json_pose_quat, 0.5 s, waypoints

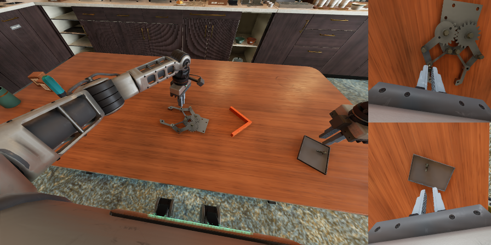R 410 -470 860, 2 -6 -100, -100 5 -3, 17. L 565 87 825, 0 0 -100, -94 34 0, 10. Base. Head 8 52. Camera 114 10 1248, 61 8 -79, 14 -99 0
{"right": {"position": [0.410, -0.470, 0.860], "rotation": [0.013, 0.690, -0.723, 0.030], "gripper": 0.017}, "left": {"position": [0.565, 0.087, 0.825], "rotation": [0.001, 0.576, -0.818, 0.001], "gripper": 0.010}, "base": [0.000, 0.000, 0.000], "head": [0.138, 0.908]}

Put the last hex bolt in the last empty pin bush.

{"right": {"position": [0.411, -0.518, 0.821], "rotation": [0.001, 0.528, -0.850, 0.000]}, "left": {"gripper": 0.000}, "head": [0.138, 0.907]}
